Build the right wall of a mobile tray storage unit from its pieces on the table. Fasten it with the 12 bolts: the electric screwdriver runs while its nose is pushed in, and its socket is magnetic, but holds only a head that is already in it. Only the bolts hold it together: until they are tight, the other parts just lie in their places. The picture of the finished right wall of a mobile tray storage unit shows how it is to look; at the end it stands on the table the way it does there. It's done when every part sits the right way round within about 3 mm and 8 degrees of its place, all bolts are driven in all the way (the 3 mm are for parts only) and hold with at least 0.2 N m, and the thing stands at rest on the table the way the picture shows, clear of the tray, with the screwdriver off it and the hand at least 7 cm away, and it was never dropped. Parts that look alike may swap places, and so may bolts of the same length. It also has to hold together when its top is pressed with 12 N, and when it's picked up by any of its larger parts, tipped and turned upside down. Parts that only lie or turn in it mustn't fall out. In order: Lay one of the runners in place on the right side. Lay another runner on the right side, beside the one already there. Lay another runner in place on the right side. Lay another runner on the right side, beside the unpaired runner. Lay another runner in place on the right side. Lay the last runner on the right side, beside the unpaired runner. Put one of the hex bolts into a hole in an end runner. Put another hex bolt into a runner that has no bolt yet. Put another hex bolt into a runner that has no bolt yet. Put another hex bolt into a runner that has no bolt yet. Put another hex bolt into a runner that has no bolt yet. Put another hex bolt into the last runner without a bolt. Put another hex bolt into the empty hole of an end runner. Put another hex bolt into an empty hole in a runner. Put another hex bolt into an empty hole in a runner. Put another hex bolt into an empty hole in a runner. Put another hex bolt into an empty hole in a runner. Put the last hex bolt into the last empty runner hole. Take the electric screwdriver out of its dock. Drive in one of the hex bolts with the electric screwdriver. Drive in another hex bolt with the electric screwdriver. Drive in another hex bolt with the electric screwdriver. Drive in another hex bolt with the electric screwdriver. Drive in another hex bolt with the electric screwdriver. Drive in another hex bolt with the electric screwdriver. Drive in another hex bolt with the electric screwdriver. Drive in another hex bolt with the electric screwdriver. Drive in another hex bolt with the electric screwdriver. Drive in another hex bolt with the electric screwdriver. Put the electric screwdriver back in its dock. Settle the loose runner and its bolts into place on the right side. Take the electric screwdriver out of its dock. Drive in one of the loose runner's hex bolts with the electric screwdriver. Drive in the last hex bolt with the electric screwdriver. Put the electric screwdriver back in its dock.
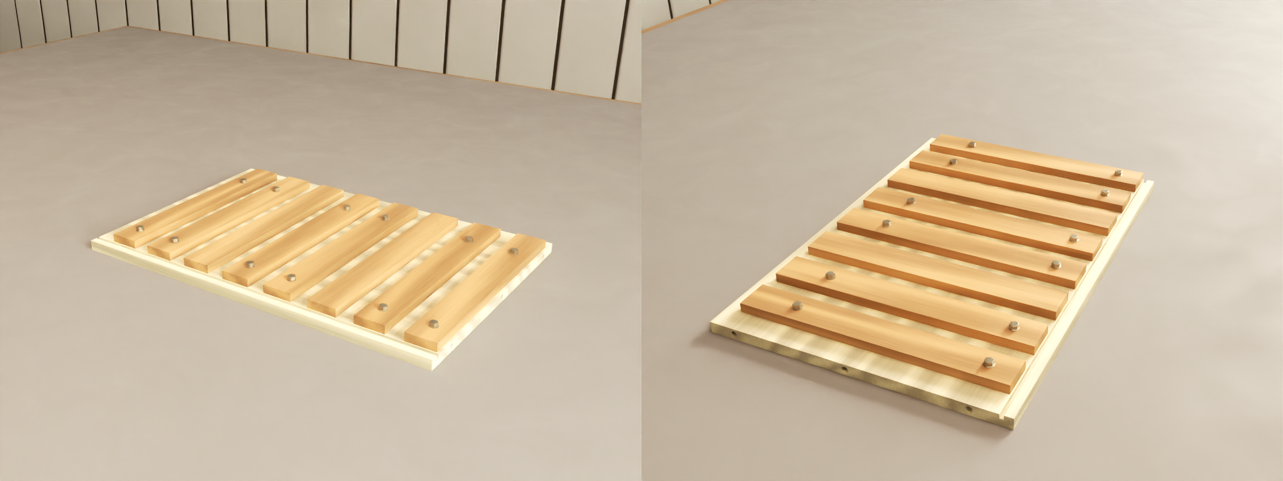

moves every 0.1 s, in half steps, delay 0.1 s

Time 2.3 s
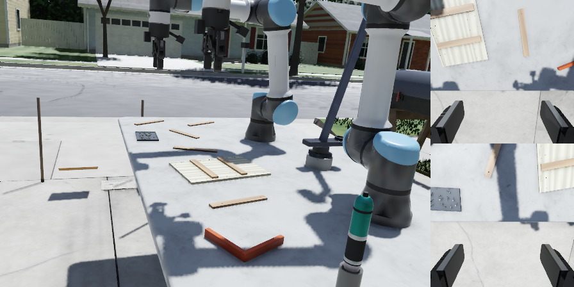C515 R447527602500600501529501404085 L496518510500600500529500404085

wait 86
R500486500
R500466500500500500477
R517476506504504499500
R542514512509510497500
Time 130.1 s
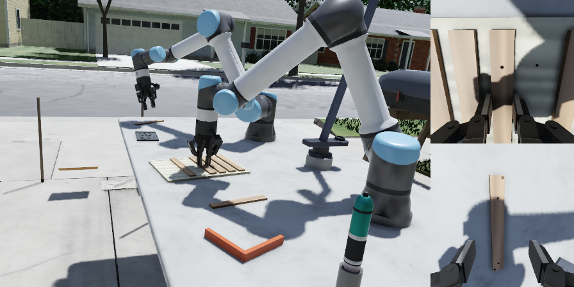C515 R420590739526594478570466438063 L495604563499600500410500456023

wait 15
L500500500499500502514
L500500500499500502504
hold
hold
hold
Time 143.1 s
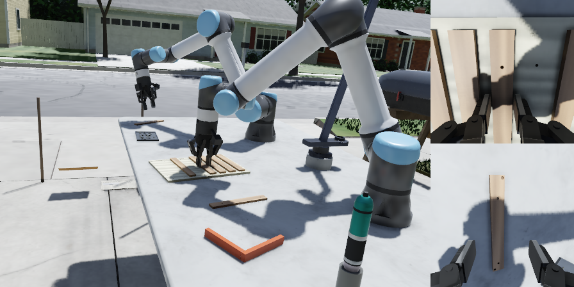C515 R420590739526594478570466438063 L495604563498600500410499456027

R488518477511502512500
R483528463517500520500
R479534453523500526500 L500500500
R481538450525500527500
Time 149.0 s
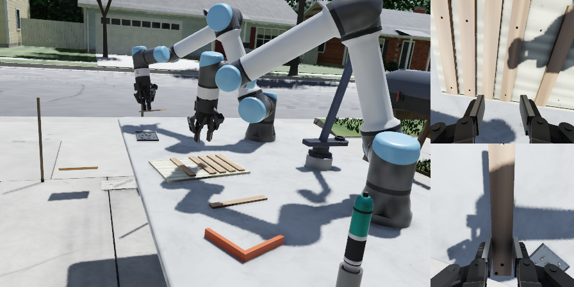C515 R422586713522595477582469452023 L494582573497598520417508444042

R555438421436474463500 L485418567542476495500
R555440421434480464500 L485420567544478493500
R555442419431486465500 L485422567545478491500
R555444419431492467500 L486422569546480488500
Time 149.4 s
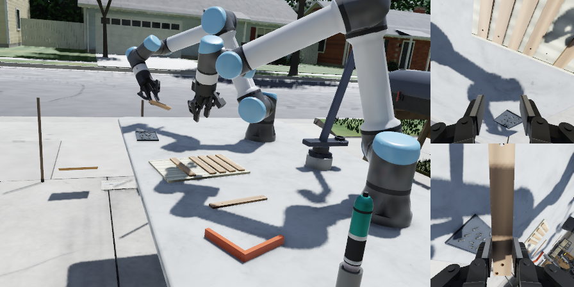C515 R434572696550568446576436488023 L490564587494588547429530436042

R555446419430500469500 L486424571547482486500
R556448417430506469500 L482424574549484484500
R555450419434512470500 L482430574548488482500
R554452417438518472500 L485440573546492481500
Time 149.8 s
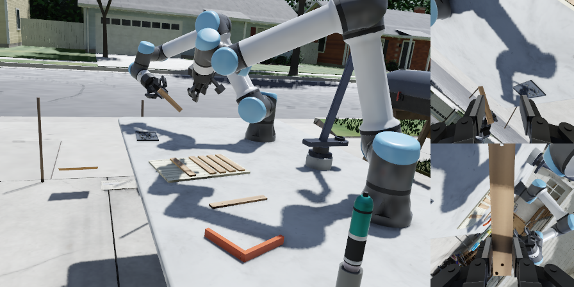C515 R446561678559523423561424524023 L487547603494568573443557442042

R554454417442526473500 L489460568537494484500
R554458417446532472500 L492486563525498489500
R555462419455534471500 L495504553516500495500
R552468422461534471500 L498514539
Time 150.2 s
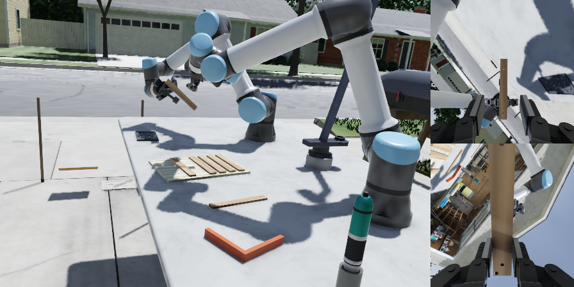C515 R458551660542477412552427544023 L485540617498552585451574454042

R547474427471534474500 L500514527
R541480438480530477500 L501512517
R534486452487524481500 L499506508
R524492464490518484500 L499504502
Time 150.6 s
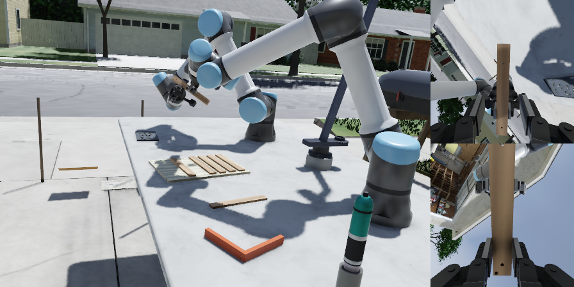C515 R468545645514454412549427546023 L485543622498550587451575456042

R517494474493512489500
R512496483496508492500
R507498490
hold
